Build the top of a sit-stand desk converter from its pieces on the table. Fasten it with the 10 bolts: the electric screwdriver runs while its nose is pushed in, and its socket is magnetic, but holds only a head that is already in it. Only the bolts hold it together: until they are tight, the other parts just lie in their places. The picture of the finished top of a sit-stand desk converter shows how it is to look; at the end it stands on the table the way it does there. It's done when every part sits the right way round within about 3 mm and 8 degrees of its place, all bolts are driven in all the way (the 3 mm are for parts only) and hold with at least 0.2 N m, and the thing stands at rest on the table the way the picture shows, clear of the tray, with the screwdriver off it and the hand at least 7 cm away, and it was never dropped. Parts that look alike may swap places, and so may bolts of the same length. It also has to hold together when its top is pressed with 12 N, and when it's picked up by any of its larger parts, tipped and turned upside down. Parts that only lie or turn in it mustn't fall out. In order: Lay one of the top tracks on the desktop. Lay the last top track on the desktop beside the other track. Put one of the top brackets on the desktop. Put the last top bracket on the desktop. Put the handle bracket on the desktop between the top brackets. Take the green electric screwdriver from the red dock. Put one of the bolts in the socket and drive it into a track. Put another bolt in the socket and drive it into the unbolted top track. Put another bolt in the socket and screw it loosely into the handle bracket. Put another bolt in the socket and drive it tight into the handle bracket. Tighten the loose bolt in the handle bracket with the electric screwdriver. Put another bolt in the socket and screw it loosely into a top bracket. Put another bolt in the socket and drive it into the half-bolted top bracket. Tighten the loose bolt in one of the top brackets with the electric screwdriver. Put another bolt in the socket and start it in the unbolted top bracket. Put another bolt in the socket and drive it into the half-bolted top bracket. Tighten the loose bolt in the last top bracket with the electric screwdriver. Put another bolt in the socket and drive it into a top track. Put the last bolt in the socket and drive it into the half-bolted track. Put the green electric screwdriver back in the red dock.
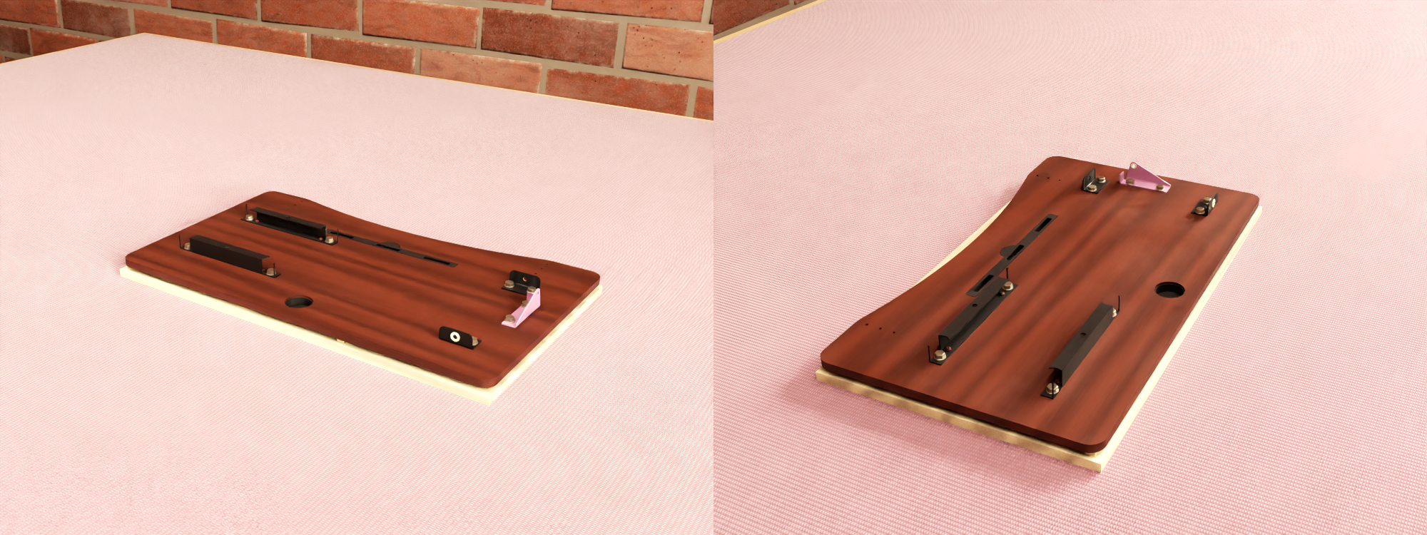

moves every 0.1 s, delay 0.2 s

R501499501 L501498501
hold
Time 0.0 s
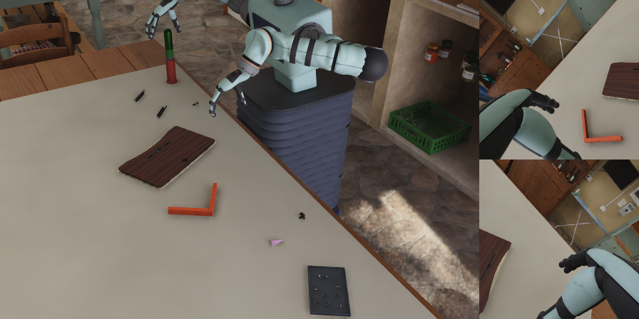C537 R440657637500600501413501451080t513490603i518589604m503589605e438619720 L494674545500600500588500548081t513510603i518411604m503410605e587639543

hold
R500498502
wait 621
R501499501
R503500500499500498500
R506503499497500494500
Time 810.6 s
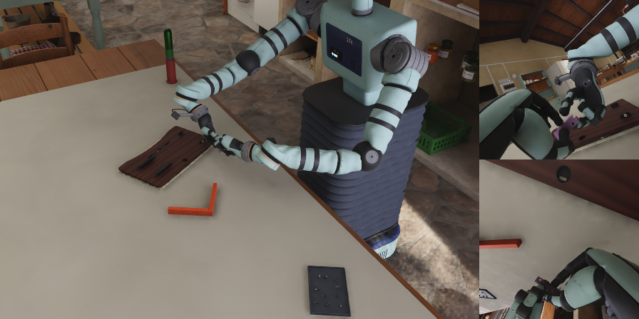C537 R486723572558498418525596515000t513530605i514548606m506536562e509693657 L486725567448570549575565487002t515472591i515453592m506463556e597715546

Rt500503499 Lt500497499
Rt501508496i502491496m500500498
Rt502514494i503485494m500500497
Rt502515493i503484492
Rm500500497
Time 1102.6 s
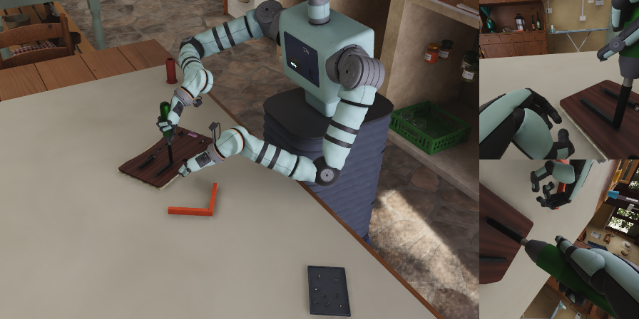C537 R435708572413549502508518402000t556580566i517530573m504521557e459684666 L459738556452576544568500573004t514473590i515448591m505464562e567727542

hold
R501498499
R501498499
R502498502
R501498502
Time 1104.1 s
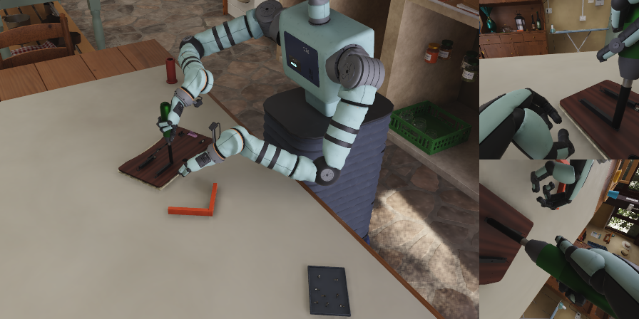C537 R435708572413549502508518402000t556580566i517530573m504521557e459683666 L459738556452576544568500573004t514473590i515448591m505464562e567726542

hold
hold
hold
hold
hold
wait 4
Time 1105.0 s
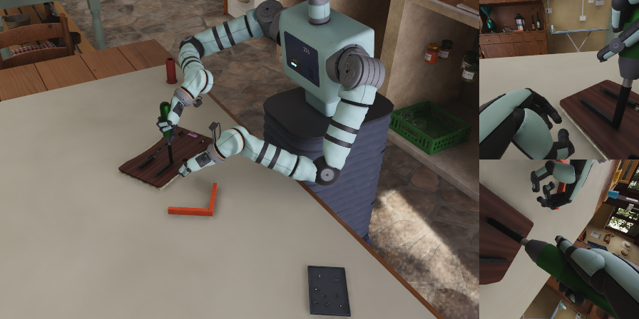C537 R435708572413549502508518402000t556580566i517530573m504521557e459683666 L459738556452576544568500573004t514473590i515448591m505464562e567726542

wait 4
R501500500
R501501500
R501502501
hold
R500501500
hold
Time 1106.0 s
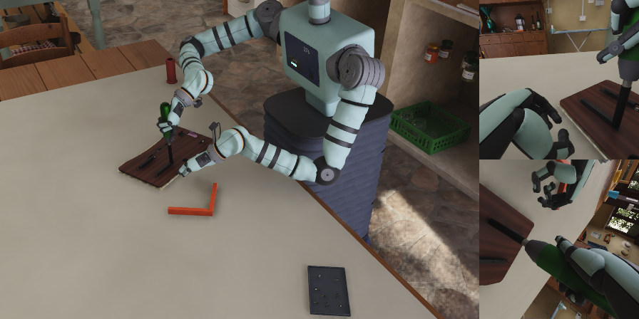C537 R435708572413549502508518402000t556580566i517530573m504521557e459684666 L459738556452576544568500573004t514473590i515448591m505464562e567726542

Ri501498493
R501501501
hold
R500501501
hold
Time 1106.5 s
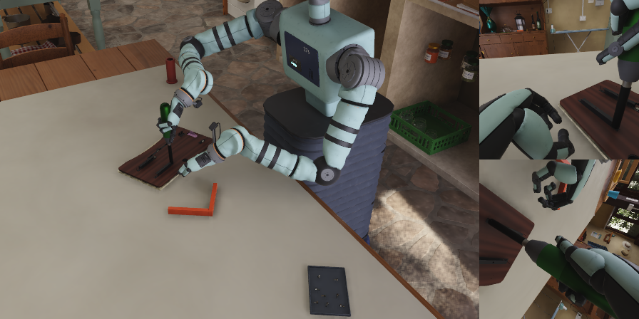C537 R435709572413550502508518402000t556580566i518530573m504521557e459684666 L459738556452576544568500573004t514473590i515448591m505464562e567726542

hold
R501501500
hold
hold
R500501501
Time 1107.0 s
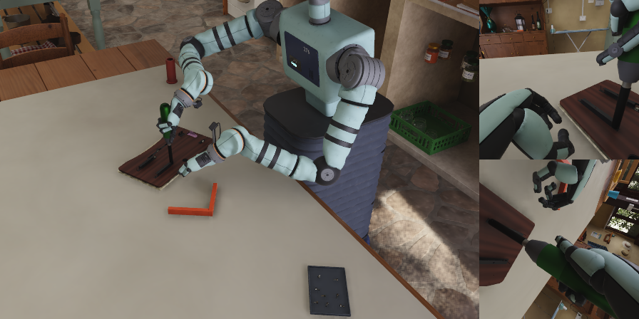C537 R435709572413550502508518402000t556580566i518530573m504521557e459684666 L459738556452576544568500573004t514473590i515448591m505464562e567726542

hold
hold
hold
R501501500
hold
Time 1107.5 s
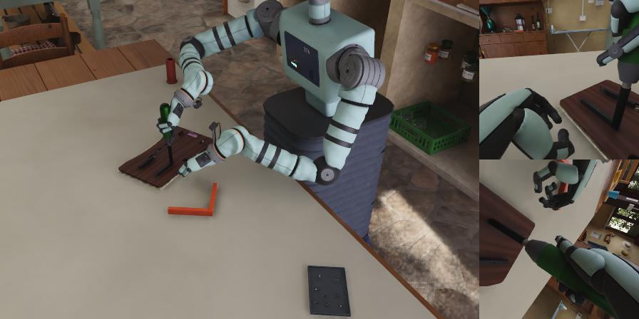C537 R435709572413550502508518402000t556580566i518530573m504521557e459684666 L459738556452576544568500573004t514473590i515448591m505464562e567726542

hold
hold
hold
hold
hold
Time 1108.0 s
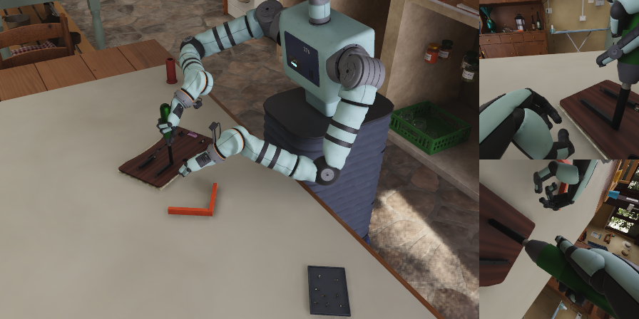C537 R435709572413550502508518402000t556580566i518530573m504521557e459684666 L459738556452576544568500573004t514473590i515448591m505464562e567726542

Ri500498492
hold
hold
hold
hold
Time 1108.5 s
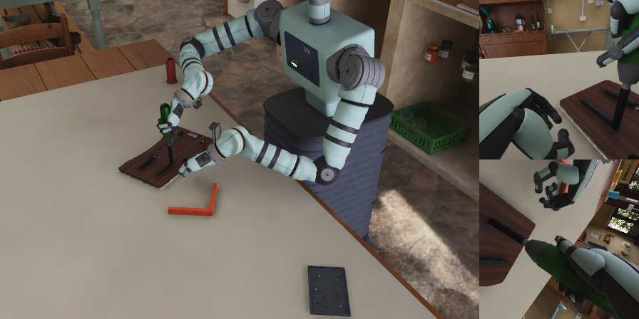C537 R435709572413550502508518402000t556580566i518530573m504521557e459684666 L459738556452576544568500573004t514473590i515448591m505464562e567726542

hold
hold
hold
hold
hold
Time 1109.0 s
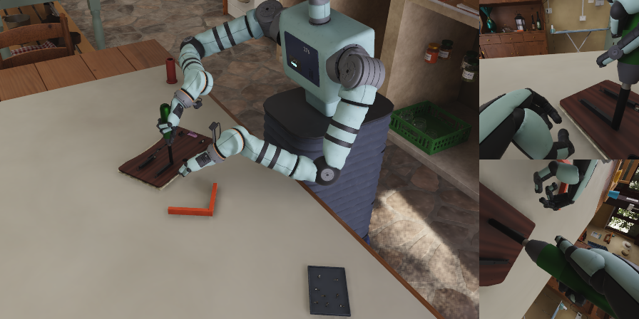C537 R435709572413550502508518402000t556580566i518530573m504521557e459684666 L459738556452576544568500573004t514473590i515448591m505464562e567726542

hold
hold
hold
R500470500
R500407499e486451490
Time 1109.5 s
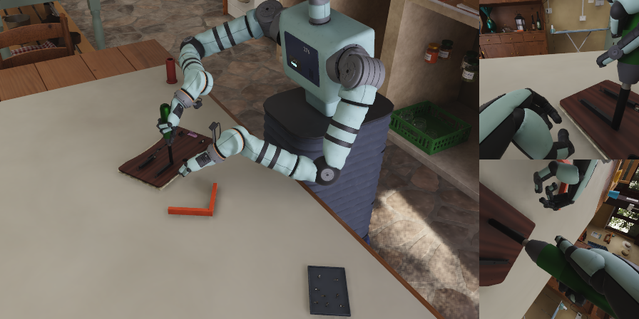C537 R435709572413550502508518402000t556580566i518530573m504521557e459684666 L459738556452576544568500573004t514473590i515448591m505464562e567726542

R503412500
R504511500
R501570500
R500544501
R501507501
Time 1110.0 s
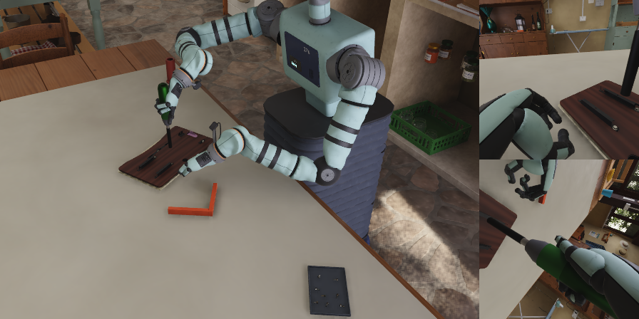C537 R435697572413549502508519402000t556580566i518530573m504521558e457675664 L460738556452576544568500573004t514473590i515448591m505464562e567726542

hold
hold
hold
R501498500
hold
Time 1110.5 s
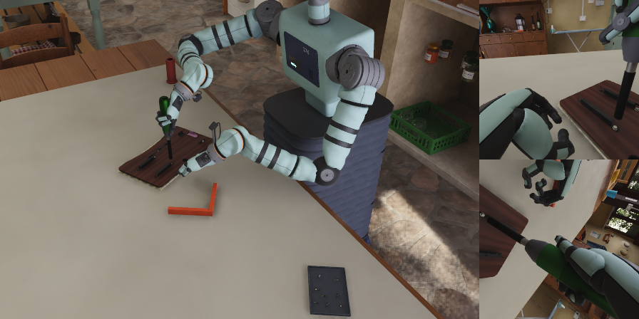C537 R435703572413549502508518402000t556580566i518530573m504521558e458681665 L459738556452576544568500573004t514473590i515448591m505464562e567727542

hold
hold
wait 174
L501497501
R502497501 L501494501
R502496501 L502489498
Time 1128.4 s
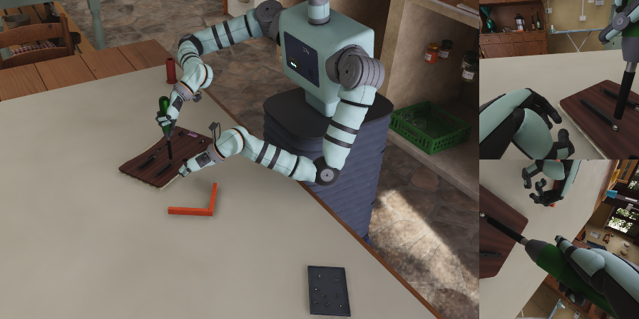C537 R435703572413549502508518402000t556580566i518530573m504521558e458681665 L459738556452576544568500573004t514473590i515448591m505464562e567727542

R501495500 L504485495500499499500
R501494500 L508485489499499498500
R502494501 L514486481499498497500e503496487
R502493501 L518490473498497495500
R503490500 L521494466498497494500
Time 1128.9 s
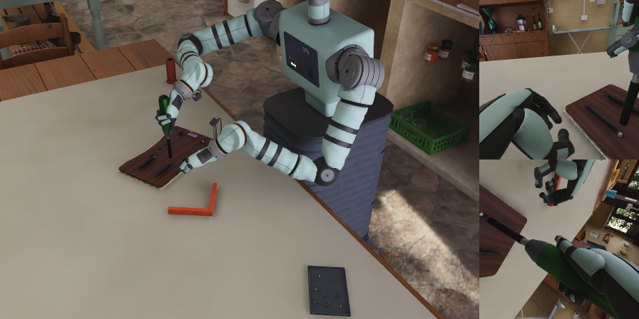C537 R435701572413549502508518402000t556580566i518530573m504521558e458681665 L462732552453577543567499574004t514473590i515448591m505464562e567726541

R504488500500499500500 L523497461498496494500
R505487500 L524498460497496493500
R505486501500499500500 L524498461497496493500
R505485501 L523498460497496493500e514490480
R507483501500499499500 L523498460497496494500
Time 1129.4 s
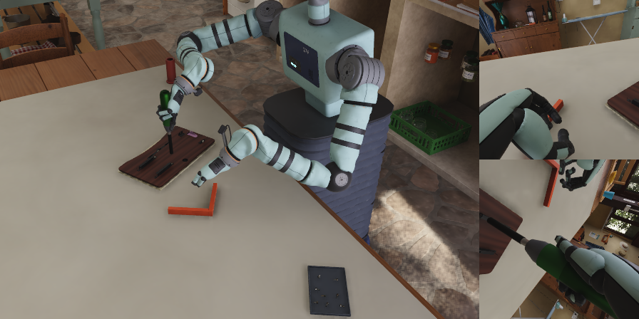C537 R436697572413549501509518402000t556580566i518530573m504521558e457679665 L474730532460584537561495579004t514473590i515448591m505464562e573724532

R508482501500498499500 L524498460497496494500
R508481501 L524499460497496493500
R509480501499499500500 L524499461497495493500
R509480501500499500500e497488498 L524498461497495494500
R509481501500499500500 L525497461496495494500
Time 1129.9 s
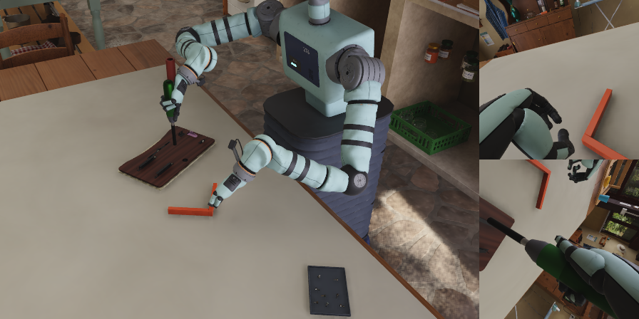C537 R440688572413549498512518402000t556580566i518530573m504521557e456675664 L487731509468590529554492584004t514473590i515448591m505464562e582719522

R510481501500499500500 L525497462496495494500
R510483501500499499500 L524498461496496494500
R509484501500498499500 L524498461497496494500
R507485501 L524498461496495494500
R506487501 L524497461496495494500
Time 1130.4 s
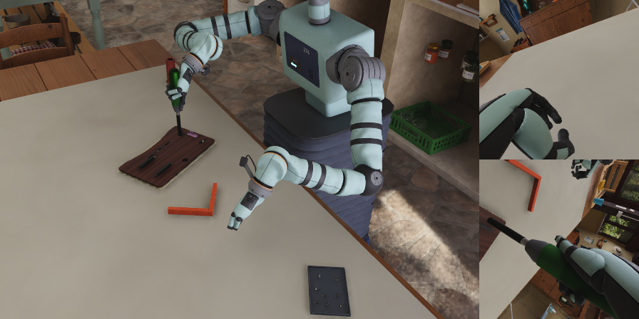C537 R444679572413549496514518403000t556580566i518530573m504521557e455669663 L500731486476595521546492588004t514473590i515448591m505464562e590713515

R506489501 L524497461496495494500
R505490501500499500500 L524497461496495494500
R504492501 L524497461496495494500
R503493502 L524497462495495495500
R503495502 L524497462495495495500
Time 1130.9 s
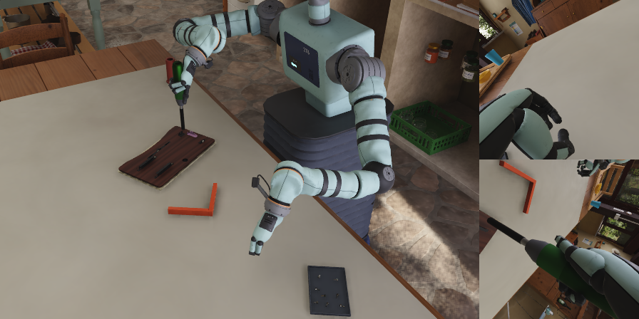C537 R447674572413549495516518403000t556580566i518530573m504521557e455665661 L514731464486598514537493593004t514473590i515448591m505464562e595706509

R502496502 L524497462495495495500
L523498461495495495500
R501497501 L522498463495496495500
L519498468496496495500
L515498474496496496500
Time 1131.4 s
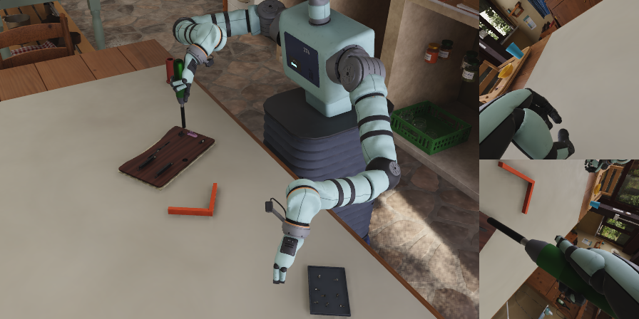C537 R448672572413548495516518403000t556580566i518530573m504521557e455664661 L527731441494600505528497596004t514473590i515448591m505464562e597699505

L510498483497498498500
L506498492498499499500
L503497498
hold
hold
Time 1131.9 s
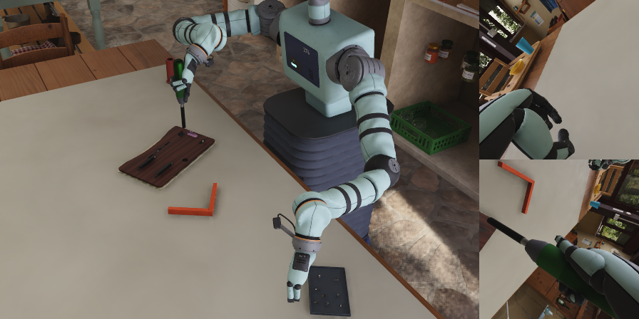C537 R448672572413548495516518403000t556580566i518530573m504521557e455664661 L533731430499600501523500597004t514473590i515448591m505464562e595695502

hold
B499500500
B489500500
B474501500
B461501501
B455501501
B456502501
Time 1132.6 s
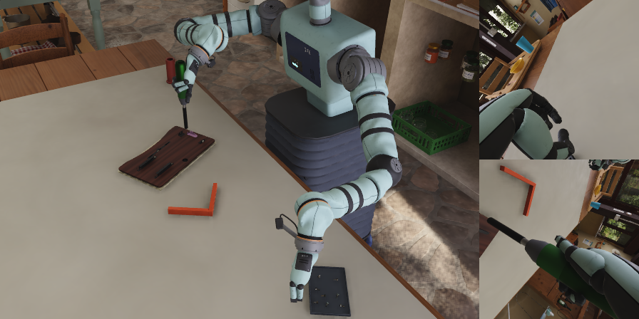C537 R451674573413549495516519403000t556580566i518530573m504521558e460664664 L536732432500600501523499597004t514473590i515448591m505464562e600695505

B465501500
B481500500
hold
hold
hold
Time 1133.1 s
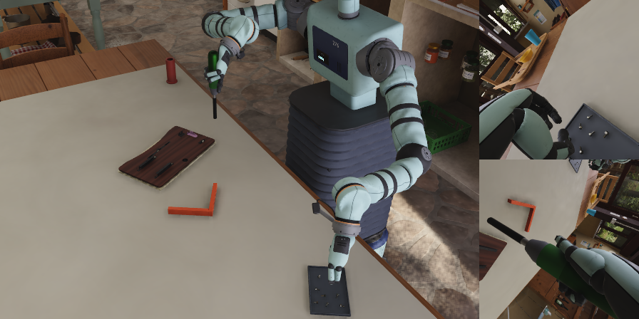C537 R472671584412548494516518403000t556580566i518530573m504521557e477664672 L557730442498600500523500597004t514473590i515448591m505464562e617695514

hold
hold
hold
hold
hold
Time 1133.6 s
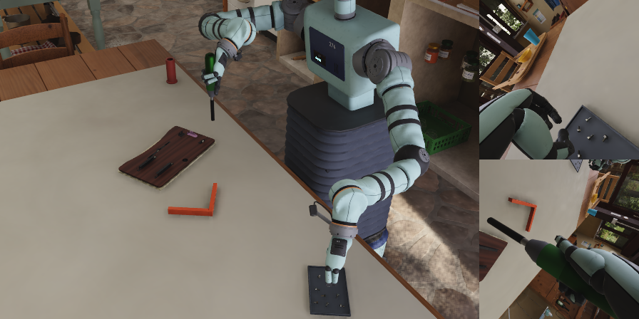C537 R470672583413548494516518403000t556580566i518530573m504521557e477664672 L556731441499600500523500597004t514473590i515448591m505464562e618695514

hold
hold
hold
L501498502
L501502502
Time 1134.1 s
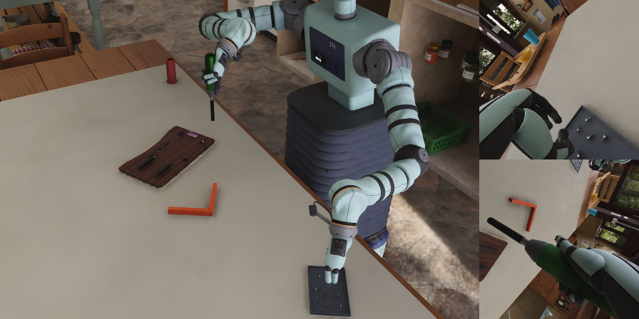C537 R470673583413549494516518403000t556580566i518530573m504521557e477664672 L556731441499600500523500597004t514473590i515448591m505464562e618695514

L500507502
L501510501
L502512501
L501511503
L501508503
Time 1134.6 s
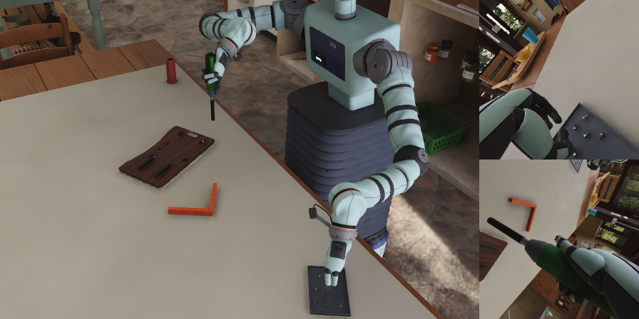C537 R470672583413549494516518403000t556580566i518530573m504521557e477664672 L556734441499600500523500597004t514473590i515448591m505464562e617697514

L501503502
hold
hold
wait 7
L500499501
L500501501
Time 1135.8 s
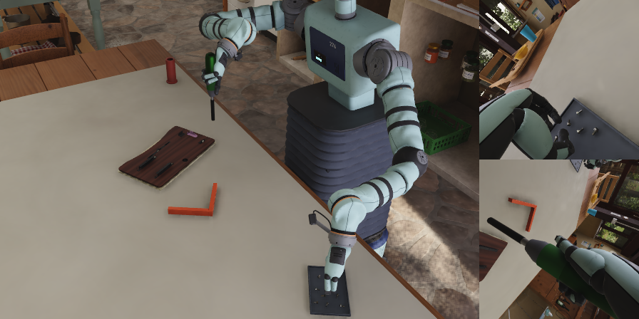C537 R470672583413548494516518403000t556580566i518530573m504521557e477664672 L556739442499600500523500597004t514473590i515448591m505464562e617698515

L499503502
L497507502499500500500
L497510502
L497511502
L498510502
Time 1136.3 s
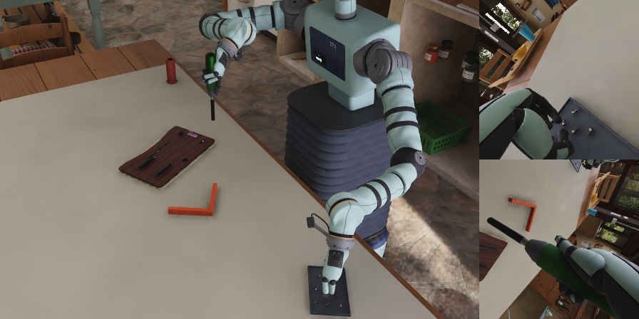C537 R470672583413548494516518403000t556580566i518530573m504521557e477664672 L555742442499600500523500597004t514473590i515448591m505464562e616699516

L499507502
L500505502
L500502501
L501500501
hold
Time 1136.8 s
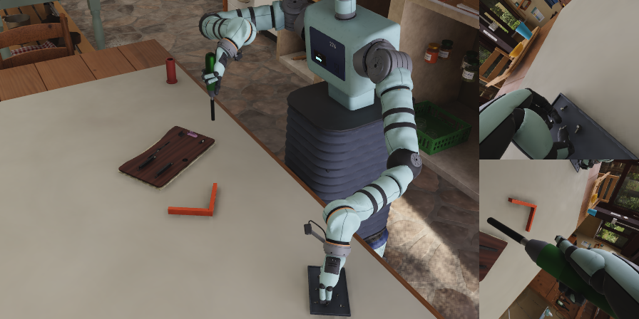C537 R470672583413548494516518403000t556580566i518530573m504521557e477664672 L554748442499600500523500597004t514473590i515448591m505464562e614701517

hold
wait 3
L500499502
L500500502
L500500502500501499500
L500500502
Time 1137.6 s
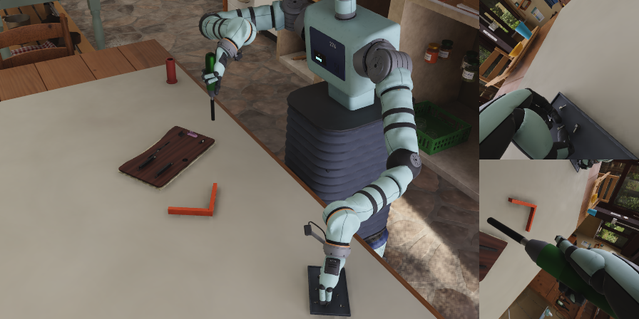C537 R470672583413548494516518403000t556580566i518530573m504521557e477664672 L554748442499600500523501597004t514473590i515448591m505464562e614701517

L500501501500500500500i500499501
hold
L501500502t500500501
hold
Li499499502
hold
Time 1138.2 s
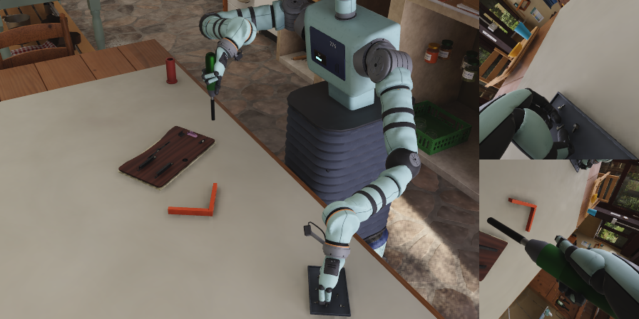C537 R470672583413548494516518403000t556580566i518530573m504521557e477664672 L554749442500600499523501597004t514473590i515449591m505464562e614701517

Le494503502
Lt500496500i500504501
L501500501
Lt500496500i500505500
Lt500497500i500505500
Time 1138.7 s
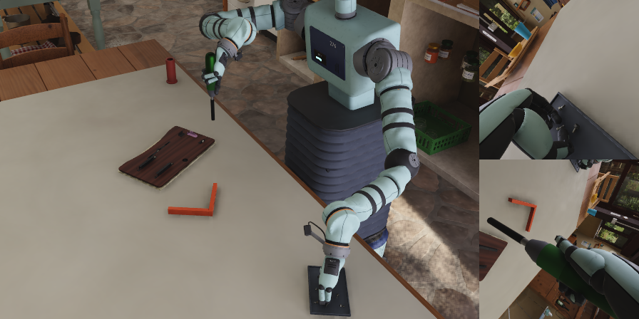C537 R470672583413548494516518403000t556580566i518530573m504521557e477664672 L554748442500600500523501597001t514471591i515450591m505464562e613702517

Lt500497500
Lt500497500i500504500
Lt500501500i500499500
Lt500500499i500501499m500500499
Lm500500498
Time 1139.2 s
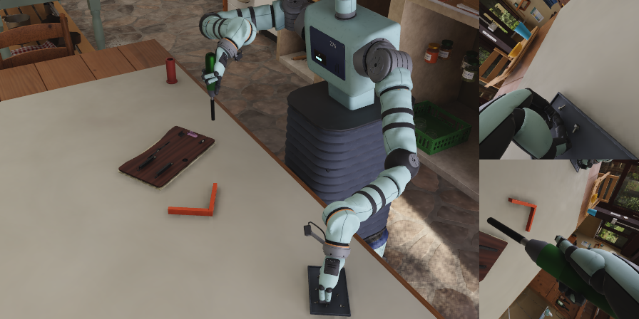C537 R470672583413548494516518403000t556580566i518530573m504521557e477664672 L554748442500600500523501597000t514467591i516456591m505464562e613702517

L500498502i500501500m500500497
L501495502
L501493502
hold
hold
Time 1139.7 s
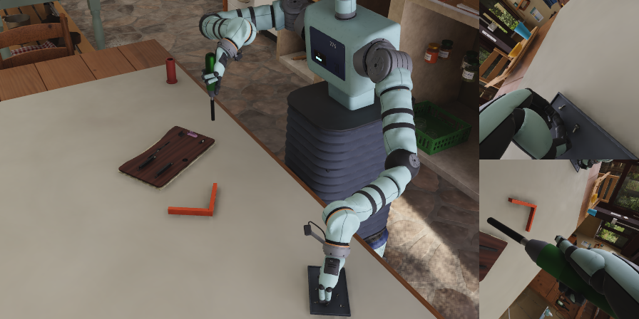C537 R470672583413548494516518403000t556580566i518530573m504521557e477664672 L554748442500600500524500597000t514467590i516456591m505464560e613702517

hold
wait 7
Lt501500500
hold
hold
hold
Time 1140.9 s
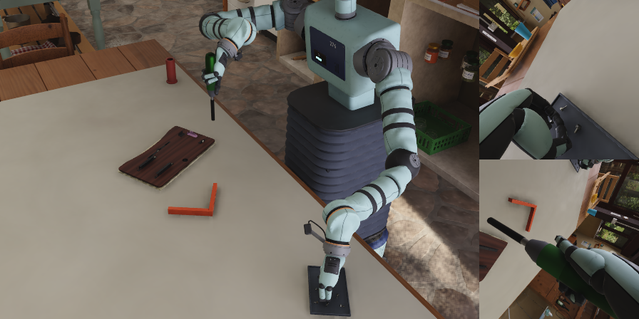C537 R470672583413548494516518403000t556580566i518530573m504521557e477664672 L554747442500600500524500597000t515468590i516456591m505464559e614701517

hold
hold
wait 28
L500496502
L500494503
R501498501 L499491505499502501500
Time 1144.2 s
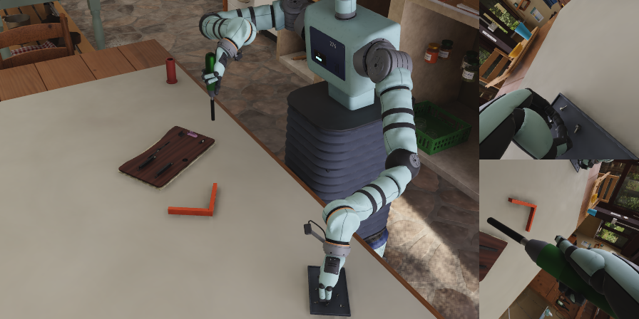C537 R470672583413548494516518403000t556580566i518530573m504521557e477664672 L554747442500600500524500597000t515468590i516456591m505464559e614701517

R502498501 L498488508498504502500
R502497500 L497486512498505502500
R502497500 L495485515497506503500e510506504
R503498500 L494485518495508504500
R503498500 L492485521495510505500
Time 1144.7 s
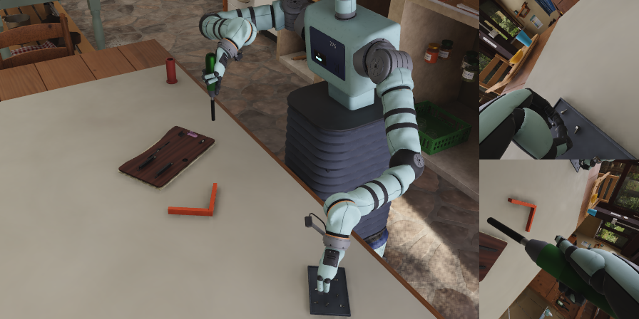C537 R470672582413548494516518403000t556580566i518530573m504521557e477664672 L553743445498600497528503596000t515468590i516456591m505464559e617702518

R503497499 L492486522495510505500
R503498499 L492488523495510505500
R503498498 L491489523494511505500
R504498498 L491489523494511504500
R504498498 L491490522494510504500
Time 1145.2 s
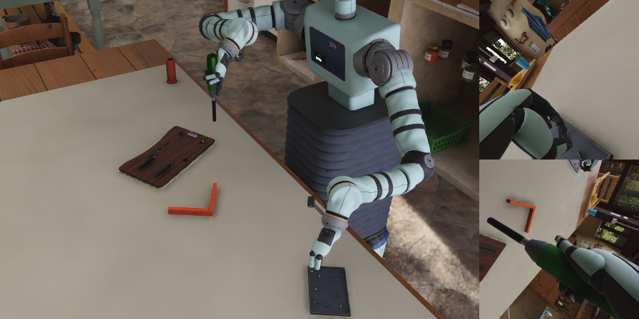C537 R471672581413549494516518403000t556580566i518530573m504521557e477664670 L548736456488599489544515589000t515468590i516456591m505464559e626705521

R504497497 L491491522494510504500
R504497497 L491493523494511504500
R505498497 L491494523493510504500
R505498496 L491494523493510504500
R505498496 L491495524493510503500
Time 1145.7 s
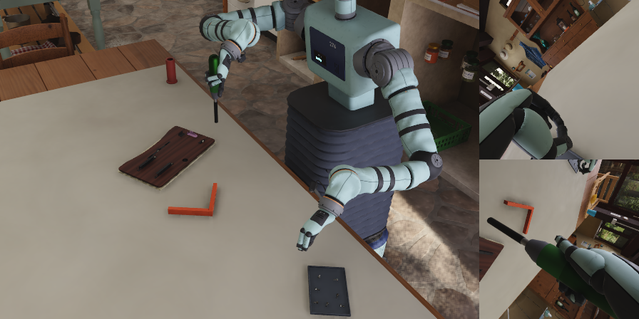C537 R473672579413548495516519403000t556580566i518530573m504521557e478664667 L542732468478595480559530575000t515468590i516456591m505464559e633707525

R505498496 L491496524493510503500
R505498496 L491497524492510503500
R505498496 L490497524492509503500
R505498495 L490497524492509502500
R505498495 L490498524491510502500
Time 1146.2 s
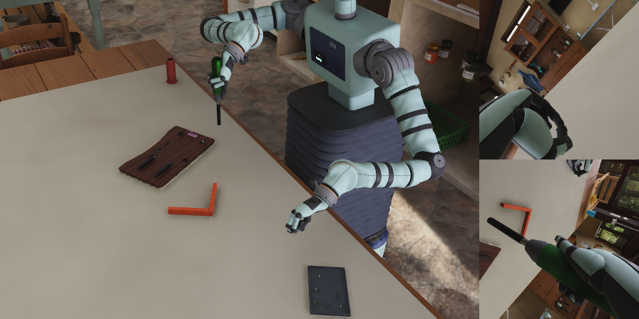C537 R475672576413549495516518403000t556580566i518530573m504521557e479664664 L537730480468590471569543558000t515468590i516456591m505464559e637710529

R506498495 L490498525491510503500
R506498495 L490497526491509503500
R506498495 L490497526490509502500
R506498495 L490498525490510502500
R505498495 L489498526490510502500
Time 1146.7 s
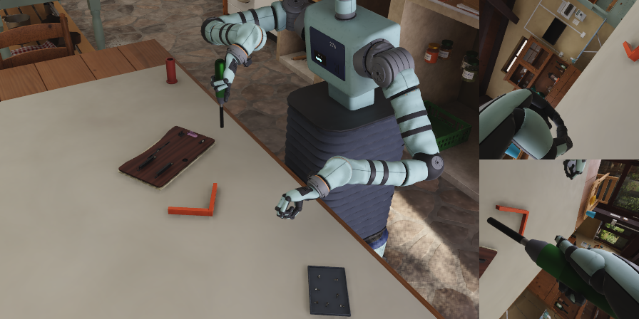C537 R478673572413548495516519403000t556580566i518530573m504521557e480664659 L531729493458583463575555537000t515468590i516456591m505464559e638714534

R504498495 L489498527489509501500
R504498495 L490498527488509501500
R505499496 L489497528488509501500
R505499497 L489498528488509501500
R504499497 L488498529488509501500
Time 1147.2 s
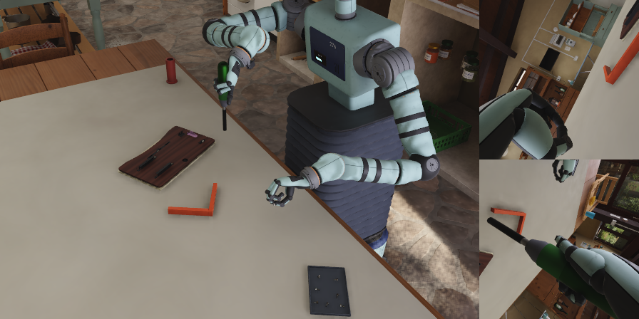C537 R480673568413548495516518403000t556580566i518530573m504521557e481663655 L524729507449573455578561511000t515468590i516456591m505464559e637718539

R504499497 L488498529487509501500
R504498497 L487498529486509500500
R503498498 L487498530486508500500
R503498498 L488498531486508500500
R503498498 L488497531486508500500
